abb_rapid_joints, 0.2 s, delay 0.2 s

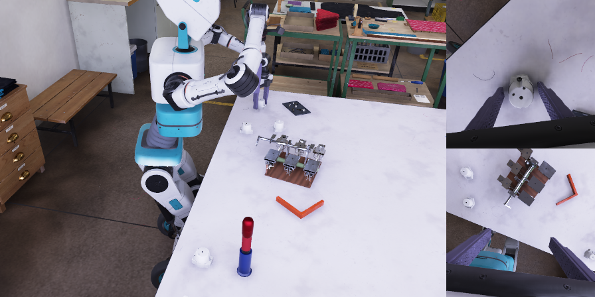R joints 123 40 -75 105 -53 115 -103, 333 -167 413, 0 1 -100, 0 -100 -1, 128. L joints 87 65 -108 88 89 -70 -22, 463 422 16, 0 1 -100, 71 70 0, 74. Torso joints 329. Base. Camera 127 -1575 1041, 6 83 -55, 100 -5 2
T_ROB_R: MoveAbsJ [123.0,39.9,-75.3,105.1,-52.9,114.9,-103.0], vmax, fine, tool0;
T_ROB_R: g_MoveTo 128.0;
T_ROB_L: MoveAbsJ [87.2,64.9,-108.0,88.3,89.2,-69.6,-21.7], vmax, fine, tool0;
T_ROB_L: g_MoveTo 74.0;
Set_torso [329.2];
Set_base [0.0,0.0,0.0];

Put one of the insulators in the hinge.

T_ROB_R: MoveAbsJ [123.0,39.9,-75.3,105.0,-52.9,115.0,-103.0], vmax, fine, tool0;
T_ROB_L: MoveAbsJ [87.2,65.0,-107.9,87.9,89.5,-69.7,-22.1], vmax, fine, tool0;
T_ROB_L: g_MoveTo 27.7;
